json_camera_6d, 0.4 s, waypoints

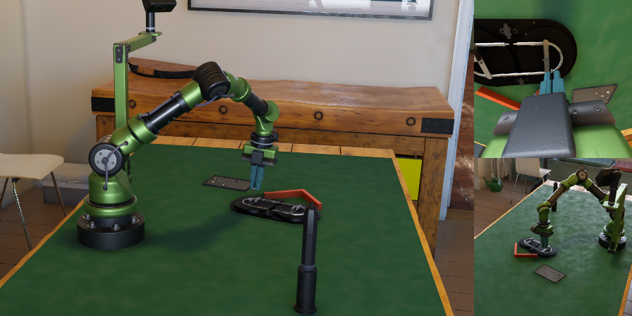R 54 78 1947, -13 94 32, -96 -20 21, 6. Camera 1449, 3 -96 -29
{"arm": {"position": [0.054, 0.078, 1.947], "rotation": [-0.264, 0.277, -0.924, -0.956, -0.201, 0.213], "gripper": 0.006}}

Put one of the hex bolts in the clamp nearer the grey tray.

{"arm": {"position": [0.058, 0.092, 1.937], "rotation": [-0.428, 0.241, -0.871, -0.903, -0.148, 0.403], "gripper": 0.000}}
